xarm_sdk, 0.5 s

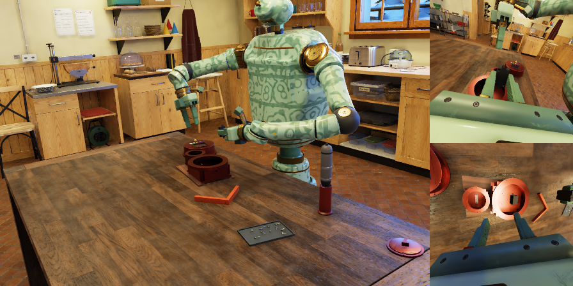R 437 -141 218, -6 33 -94, -16 93 33, 53. L 403 52 211, 7 -98 -17, -100 -7 -1, 24. Base. Camera 1225 1296 615, -51 -81 -29, -84 54 -6
right.set_servo_cartesian([436.7, -140.8, 218.4, 160.6, -0.2, -170.2])
right.set_gripper_position(407)
left.set_servo_cartesian([403.5, 51.8, 211.4, -175.0, -80.2, -91.0])
left.set_gripper_position(182)
base.move(0.0, 0.0, 0.0)

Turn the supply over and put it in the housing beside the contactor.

right.set_servo_cartesian([430.2, -103.8, 209.8, 129.4, -0.2, -170.1])
left.set_servo_cartesian([404.6, 41.4, 205.4, 55.8, -89.6, 44.7])
left.set_gripper_position(0)
base.move(0.0, -0.2, 0.0)
